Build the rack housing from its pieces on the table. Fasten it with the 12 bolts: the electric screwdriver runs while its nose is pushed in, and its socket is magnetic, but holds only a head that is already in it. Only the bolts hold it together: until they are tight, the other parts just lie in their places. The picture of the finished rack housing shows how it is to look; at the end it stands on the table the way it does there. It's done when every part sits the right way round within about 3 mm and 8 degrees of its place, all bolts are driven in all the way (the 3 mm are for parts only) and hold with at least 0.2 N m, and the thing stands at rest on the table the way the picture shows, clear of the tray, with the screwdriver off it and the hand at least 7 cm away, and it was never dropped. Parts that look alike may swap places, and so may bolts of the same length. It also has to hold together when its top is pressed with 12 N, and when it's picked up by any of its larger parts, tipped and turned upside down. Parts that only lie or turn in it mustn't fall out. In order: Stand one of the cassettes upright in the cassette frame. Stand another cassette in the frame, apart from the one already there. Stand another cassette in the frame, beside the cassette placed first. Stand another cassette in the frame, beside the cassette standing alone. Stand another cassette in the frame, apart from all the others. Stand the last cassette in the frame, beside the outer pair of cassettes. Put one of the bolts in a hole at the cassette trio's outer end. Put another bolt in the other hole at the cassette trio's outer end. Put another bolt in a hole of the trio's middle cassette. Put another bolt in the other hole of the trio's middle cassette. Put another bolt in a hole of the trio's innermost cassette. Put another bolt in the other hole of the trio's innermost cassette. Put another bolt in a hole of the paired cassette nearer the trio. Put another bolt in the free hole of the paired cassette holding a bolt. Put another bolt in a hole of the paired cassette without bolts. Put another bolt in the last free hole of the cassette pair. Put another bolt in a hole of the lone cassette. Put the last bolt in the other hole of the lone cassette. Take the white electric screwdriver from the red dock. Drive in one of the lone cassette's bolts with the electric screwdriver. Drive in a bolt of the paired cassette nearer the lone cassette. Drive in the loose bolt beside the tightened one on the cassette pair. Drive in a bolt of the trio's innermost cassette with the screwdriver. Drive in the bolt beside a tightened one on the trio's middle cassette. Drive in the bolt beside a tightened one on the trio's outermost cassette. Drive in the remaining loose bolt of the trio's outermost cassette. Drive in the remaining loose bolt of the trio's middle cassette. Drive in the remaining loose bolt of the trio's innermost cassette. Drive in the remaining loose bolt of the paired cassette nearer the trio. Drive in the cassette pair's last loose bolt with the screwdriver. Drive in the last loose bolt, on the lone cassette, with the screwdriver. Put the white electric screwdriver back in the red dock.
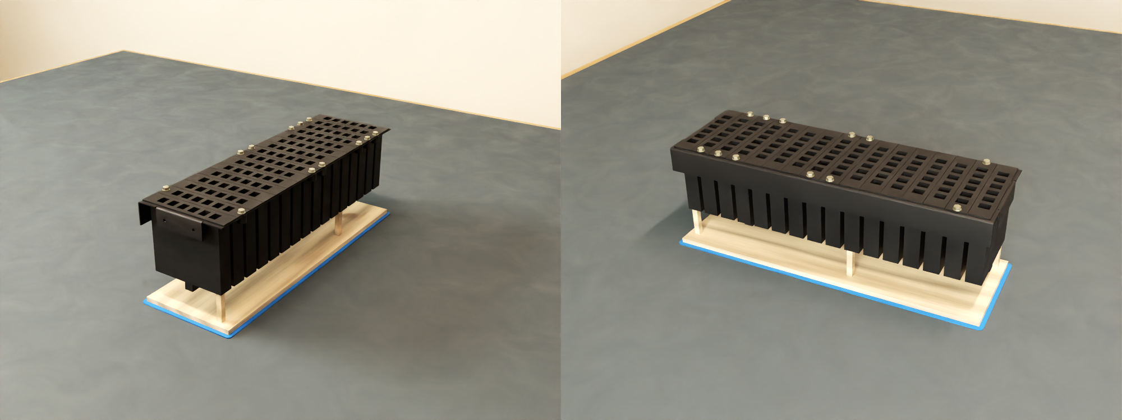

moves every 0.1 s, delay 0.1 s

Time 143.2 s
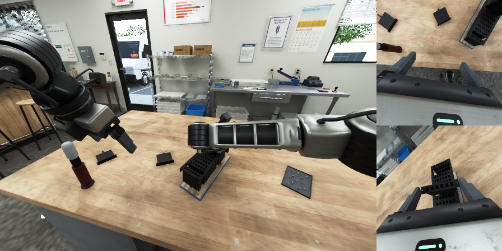C527 R528572361536554576578526444093e570526289 L451550321510591540593506463108e381521274

R500501499
R500502500498500500500
R501502502495500501500
R501503504492500501500
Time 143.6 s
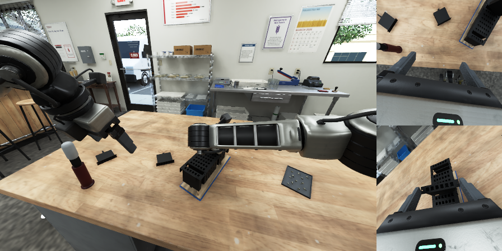C527 R528573361537555575578525443093e570526289 L451550321510591540593506463108e381521275

R501504506490500500500
R501503507489500499500
R500502507489500498500
R500502506490500497500
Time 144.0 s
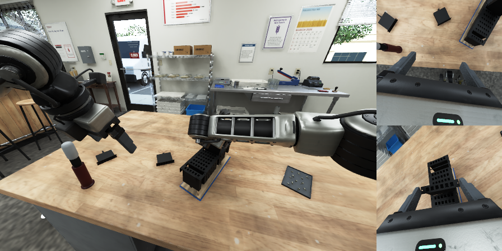C527 R529574363536565567578518441093e568527289 L451550321510591540593506463108e381521274

R499502505491500497500
R499503504493500497500
R499504503495500497500
R499503501
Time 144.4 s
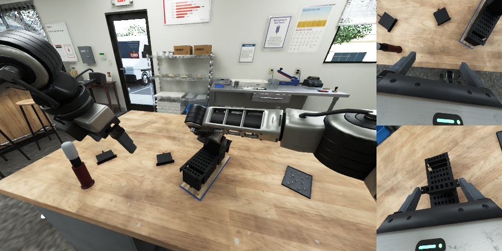C527 R528575366538572558579507439093e563527290 L451550321510591540593506463108e381521274

R500501500
hold
hold
hold
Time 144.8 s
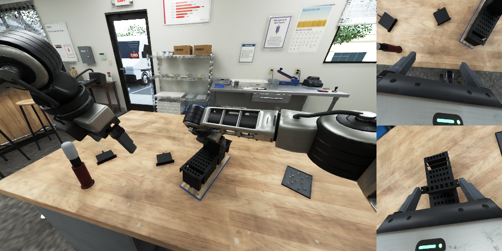C527 R528576366539573557579505439093e561528290 L451550321510591540593506463108e381521274

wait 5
R500501500
R500502500499500499500
R499504501499500498500
R499506501499500498500
R499508501499500498500
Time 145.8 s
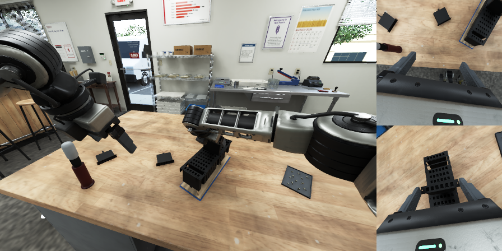C527 R527577366540572556579503439093e560528291 L451550321510591540593506463108e381521275

R499509501499500499500
R499510501499500499500
R500511501
R500512500
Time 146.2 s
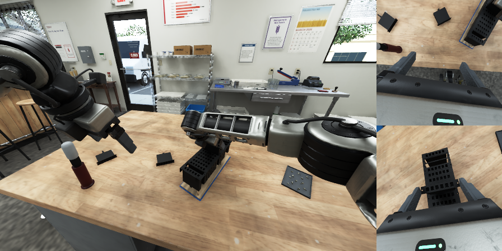C527 R527581367542573555579501439093e558531291 L451550321510591540593506463108e381521274

R500512500
R500511500
R500509500
R500508500
